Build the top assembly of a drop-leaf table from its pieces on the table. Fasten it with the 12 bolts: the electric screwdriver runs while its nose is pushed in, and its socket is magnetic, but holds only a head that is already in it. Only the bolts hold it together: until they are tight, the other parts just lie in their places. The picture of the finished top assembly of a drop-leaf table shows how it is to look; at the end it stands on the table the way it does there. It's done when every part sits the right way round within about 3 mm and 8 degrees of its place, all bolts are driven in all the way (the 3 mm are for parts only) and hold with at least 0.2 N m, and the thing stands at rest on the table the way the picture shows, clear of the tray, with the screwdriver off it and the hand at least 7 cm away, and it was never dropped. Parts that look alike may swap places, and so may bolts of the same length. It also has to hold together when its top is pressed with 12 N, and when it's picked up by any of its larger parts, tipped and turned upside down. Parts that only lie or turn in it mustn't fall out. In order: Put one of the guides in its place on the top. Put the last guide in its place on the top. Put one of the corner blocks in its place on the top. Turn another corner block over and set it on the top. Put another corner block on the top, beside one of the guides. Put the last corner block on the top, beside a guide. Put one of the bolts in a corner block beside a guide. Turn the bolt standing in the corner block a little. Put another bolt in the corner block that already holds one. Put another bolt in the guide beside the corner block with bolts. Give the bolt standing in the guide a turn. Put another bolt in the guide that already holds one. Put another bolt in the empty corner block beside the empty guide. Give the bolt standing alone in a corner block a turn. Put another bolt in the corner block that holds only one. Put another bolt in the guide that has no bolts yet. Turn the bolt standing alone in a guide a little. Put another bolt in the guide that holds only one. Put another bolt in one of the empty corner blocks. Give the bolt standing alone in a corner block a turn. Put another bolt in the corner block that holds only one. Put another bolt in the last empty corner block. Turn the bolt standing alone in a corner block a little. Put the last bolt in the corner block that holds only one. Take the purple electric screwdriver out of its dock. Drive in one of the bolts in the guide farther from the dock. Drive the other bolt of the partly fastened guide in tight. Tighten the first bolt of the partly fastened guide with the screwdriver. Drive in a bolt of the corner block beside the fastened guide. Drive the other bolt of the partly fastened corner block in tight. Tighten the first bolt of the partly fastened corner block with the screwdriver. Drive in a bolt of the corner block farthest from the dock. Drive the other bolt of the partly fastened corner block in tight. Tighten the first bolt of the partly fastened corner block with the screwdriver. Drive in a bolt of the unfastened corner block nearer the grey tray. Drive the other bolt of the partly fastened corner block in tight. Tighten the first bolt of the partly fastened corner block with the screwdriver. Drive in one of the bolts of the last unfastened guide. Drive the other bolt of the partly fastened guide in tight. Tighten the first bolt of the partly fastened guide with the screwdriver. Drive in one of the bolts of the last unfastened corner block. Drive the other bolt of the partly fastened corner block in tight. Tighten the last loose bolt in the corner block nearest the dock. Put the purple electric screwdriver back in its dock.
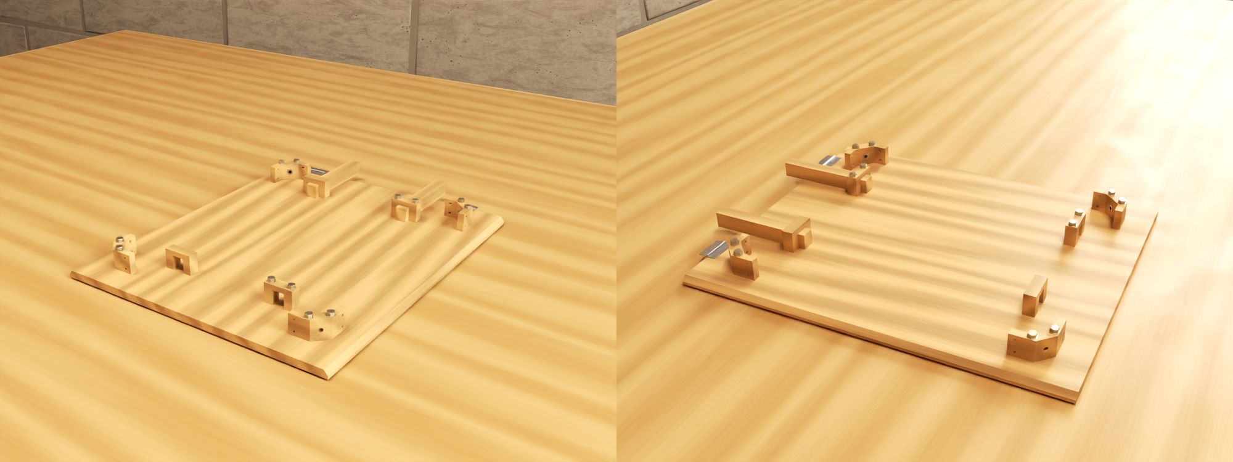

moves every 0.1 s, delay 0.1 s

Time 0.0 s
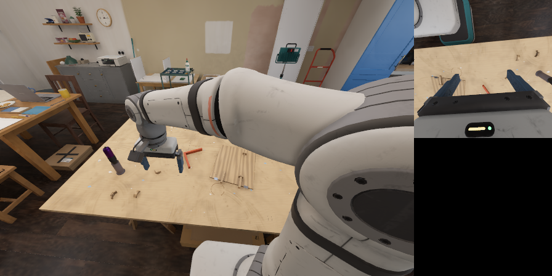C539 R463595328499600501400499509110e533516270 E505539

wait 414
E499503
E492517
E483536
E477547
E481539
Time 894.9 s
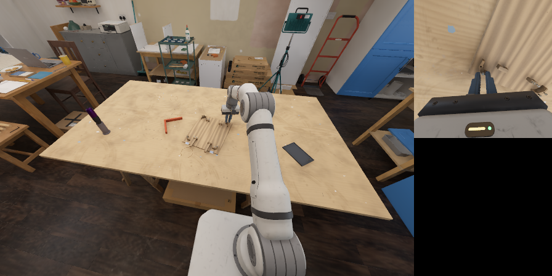C547 R537660437494600505401495489011e542566350 E510548

R503491497500498501500
R509486494500496501500
R520488486499490503500
R530495479499485504496
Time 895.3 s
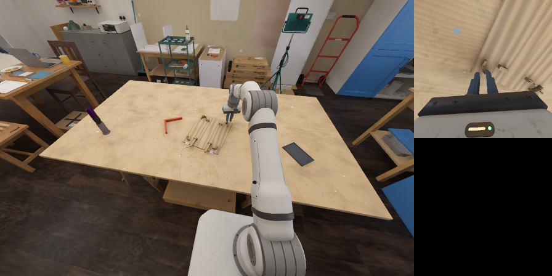C547 R539656436493600504401494485014e543564348 E510548

R537499475499482505500
R537499474499481506500
R538498473499481506500
R539498473499481506500
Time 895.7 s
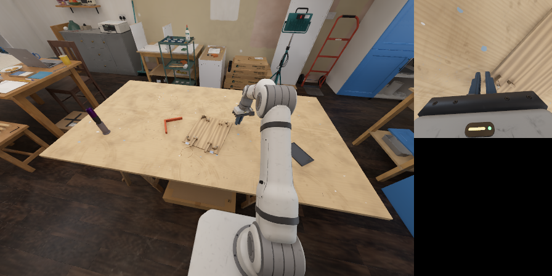C547 R554655426485599500409486461010e552558344 E510548

R539498473500481506500
R538499473500481507500
R538499473500481507500
R539498474501481507500
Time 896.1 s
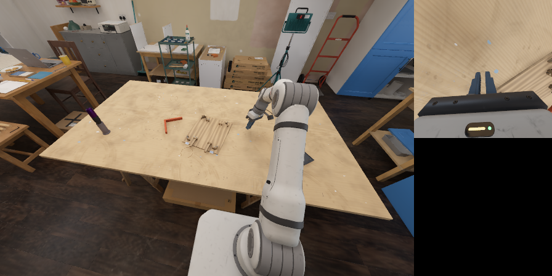C547 R570655415476597495424478439010e562554340 E510548

R539498473502481507500
R538499473502482507500
R538499474502482507500
R538499474502482508500
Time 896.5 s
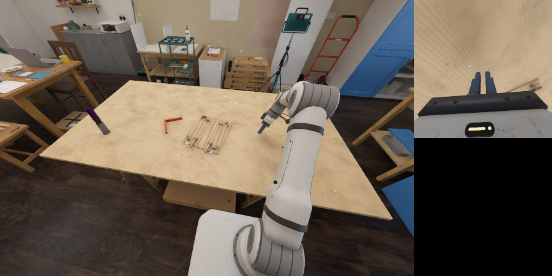C547 R584654406470595491442475422010e572553336 E510548

R539498474503482508500
R539498473503482508500
R539499474504482508500
R539499474504482509500
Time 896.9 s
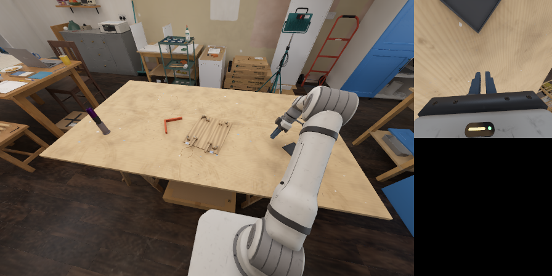C547 R600654395462592486467473410010e583554332 E510548

R539499474504483509500
R538498474505483509500
R538499474505483509500
R539499473506483509500
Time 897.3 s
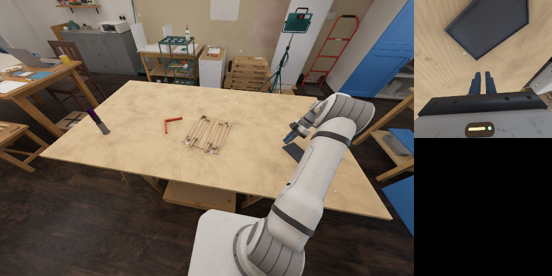C547 R618653383454587482497478403010e593558329 E510548

R539499473506484510500
R538498473506484510500
R538499474506484510500
R538500475507484510500
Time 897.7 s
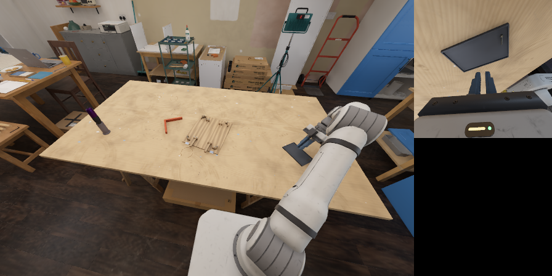C547 R631653374448582478519486403010e604565325 E510548

R534504477506486509500
R527509481505489507500
R516514488503493505500
R508515494
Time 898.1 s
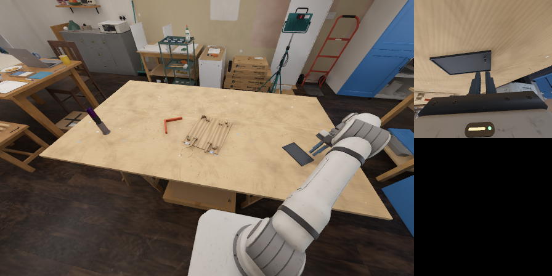C547 R646655364442577474540499408010e613575322 E510548

R503510498
R501504500500500500500
R500500500
hold
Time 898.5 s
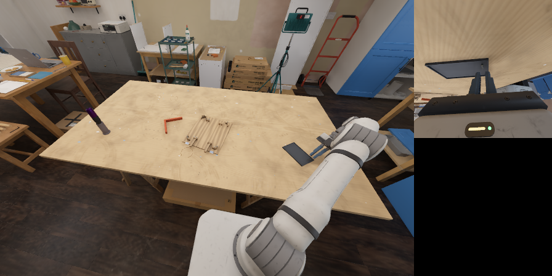C547 R647659363441576473541500409010e616579322 E510548

hold
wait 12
R500503500500498500500
R500508499500495500500
R499511499500494500500
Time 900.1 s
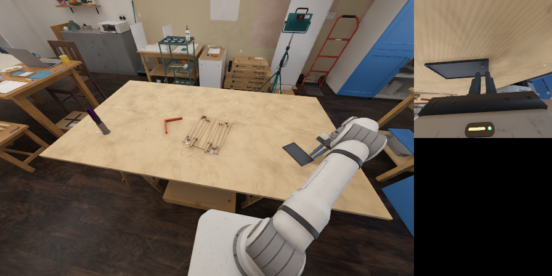C547 R647660363442576472543500410010e616580323 E510548

R499511499
R499507501
R499503503500499500500
hold
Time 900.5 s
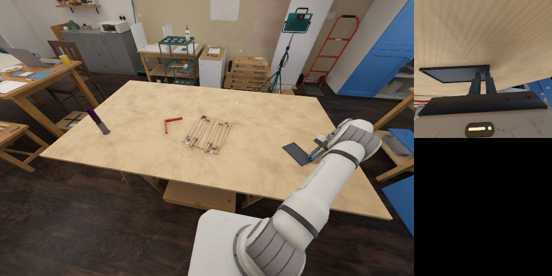C547 R647663363443576470547500412010e615582324 E510548

R499500501
R500501500
R500502500
R500503500
